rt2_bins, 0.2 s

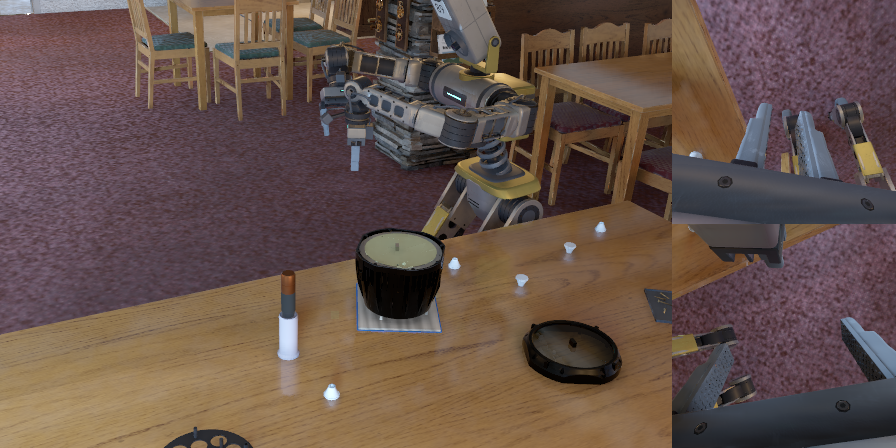R 452 -27 272, 9 50 -86, 98 -17 0, 100. L 480 91 216, 1 0 -100, -45 -89 0, 24. Base. Camera 1396 1840 991, -40 -81 -44, -90 43 2

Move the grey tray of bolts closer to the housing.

0 128 128 128 128 128 128 24 128 128 128 128 128 128 200 120 128 128
